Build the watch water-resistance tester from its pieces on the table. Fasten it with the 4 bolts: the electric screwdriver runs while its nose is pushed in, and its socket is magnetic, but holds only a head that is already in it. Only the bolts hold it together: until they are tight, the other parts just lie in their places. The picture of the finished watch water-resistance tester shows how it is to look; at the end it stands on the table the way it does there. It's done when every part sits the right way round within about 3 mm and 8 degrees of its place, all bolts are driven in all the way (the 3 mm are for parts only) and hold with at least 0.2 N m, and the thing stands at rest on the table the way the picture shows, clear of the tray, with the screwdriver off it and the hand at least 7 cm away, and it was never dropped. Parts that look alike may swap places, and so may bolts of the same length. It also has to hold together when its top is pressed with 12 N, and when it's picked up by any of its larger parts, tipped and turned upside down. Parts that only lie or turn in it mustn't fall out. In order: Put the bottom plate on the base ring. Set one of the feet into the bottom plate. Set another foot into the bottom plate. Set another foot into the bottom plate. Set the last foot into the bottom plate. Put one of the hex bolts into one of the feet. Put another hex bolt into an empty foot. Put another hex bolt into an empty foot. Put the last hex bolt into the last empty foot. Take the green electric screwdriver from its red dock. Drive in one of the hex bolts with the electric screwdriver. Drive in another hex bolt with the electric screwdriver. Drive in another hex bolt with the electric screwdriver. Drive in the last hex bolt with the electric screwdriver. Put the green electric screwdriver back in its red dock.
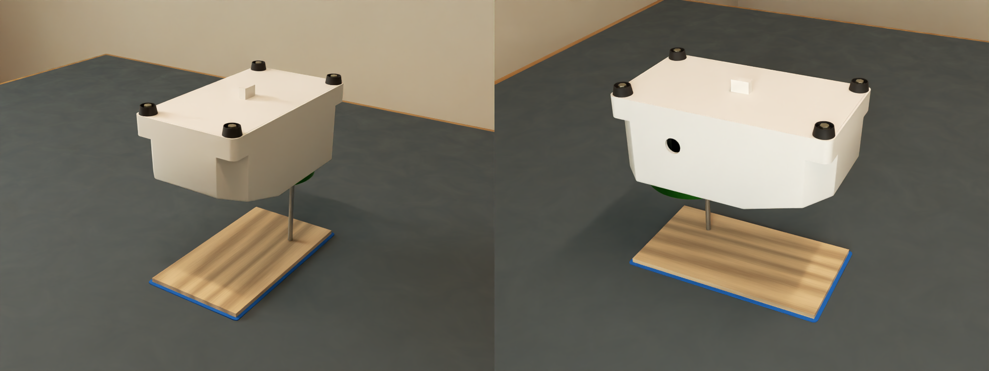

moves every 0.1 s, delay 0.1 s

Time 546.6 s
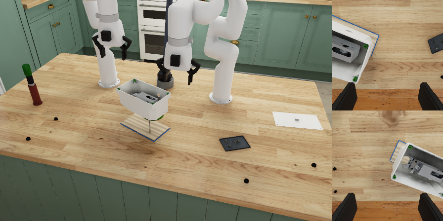C535 R445622521500600500596500473089e403563619 L511633487500600500596500473089e579561570

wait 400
R500500500500500500497
R495504500500504500500 L506502501500496500500
R487510500500509500491 L517506503500490500494
R477518499500517500500 L530510505500481500500
R470524499500523500494 L539513508500475500490
R463529499500528500500 L546516511500470500500
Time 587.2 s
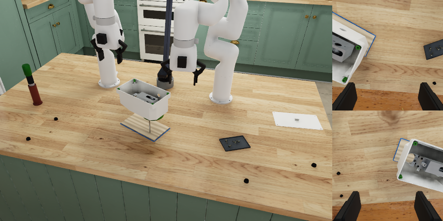C535 R439626521500600500592500461080e402563621 L518635489500600500599500488087e583562573

R460531499500529499493 L549517511500469500496
R458532500500530500500 L551517511500468500500
R460531500499530500492 L550516510500468500496
R460531499499530500500 L551517510500468500500
R459532499500530500493 L552518510500468500496
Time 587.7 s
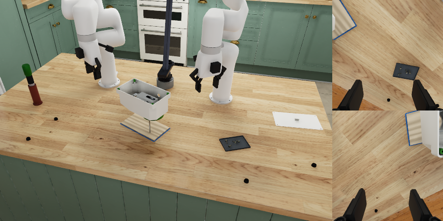C535 R418642521501600500558500418061e403564625 L545644494500600500589500546070e591567590

R460532499500530501500 L552518511500468499500
R460532499499530501494 L550517511500468499497
R459533499499530500500 L551517511500468499500
R459532499499530500493 L551516510500469500496
R460532499500530501500 L551516510500468500500e477503510
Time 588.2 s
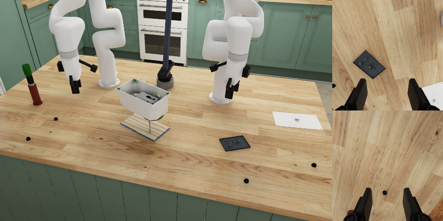C535 R396660521501600500504500400048e407563620 L573654500500600500546500589063e588573604

R459532499500531501493 L551517510500468499497
R460531498499530500500 L550517510500469499500
R459532499499531500494 L552517511500467499496
R464531498499527501500 L551517510500468499500
R468532499500524501500 L552517510500468499497
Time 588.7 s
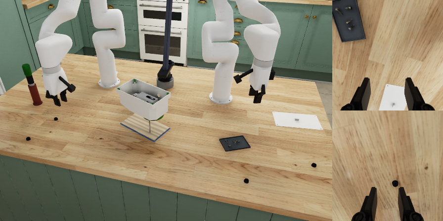C535 R375677521501600500449500414029e410562604 L601663505499600500488500599050e577572605

R478529499500516501500 L552516509500468499500
R489524499499507501500 L552516509500469499496
R497515498499502501500 L552517509500469499500
L552517509500468499496
L552517509500468499500
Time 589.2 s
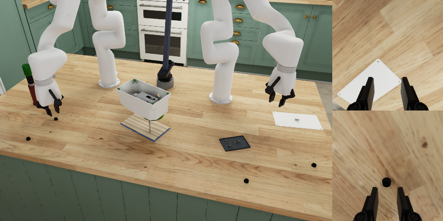C535 R365691521500600500429500430030e411565588 L628672510499600500433499574042e575565589

L553517509500467499497
L550518509500469499500
L544521508500473499500
L532522505500481499500
L517521502500490499500
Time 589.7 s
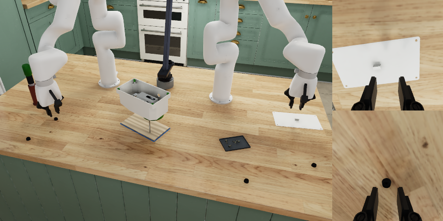C535 R365691520500600500429500430030e411565588 L655682516499600500403499525034e584562565

L507515500
L502507499
L501501498
hold
L499501499500500499500
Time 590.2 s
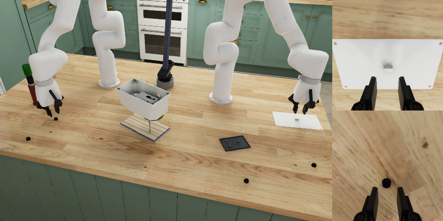C535 R365691520500600500429500430030e411565588 L659689516499600500401499516034e588563556

hold
hold
hold
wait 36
L500503500
L500510499
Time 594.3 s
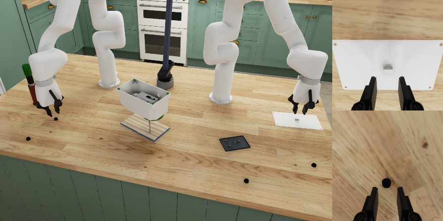C535 R365691520500600500429500430030e411565588 L659689516500600500401500516034e588563556

L499516498
L499518498
L499517499
L499514500
L500509501
